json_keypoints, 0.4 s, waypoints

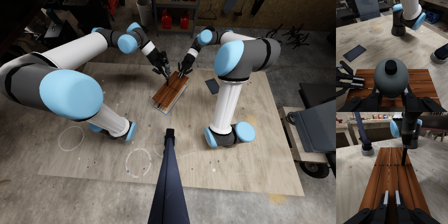R 493 -55 145, -75 44 -49, 50 86 0, 10. L 404 49 264, -36 -64 -67, -87 50 -1, 31. Camera -104 4 839, 37 3 -93, 7 -100 0
{"right": {"points": [582.8, -107.8, 204.5, 485.0, -68.0, 145.5, 500.2, -42.1, 145.4]}, "left": {"points": [447.6, 126.2, 344.6, 381.9, 61.8, 263.4, 426.0, 36.4, 263.9]}}

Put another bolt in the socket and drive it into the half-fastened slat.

{"right": {"points": [582.6, -107.6, 202.9, 485.1, -67.8, 143.5, 499.9, -42.4, 143.5]}, "left": {"points": [447.9, 125.9, 344.6, 391.2, 56.5, 263.4, 417.4, 41.4, 263.7]}}
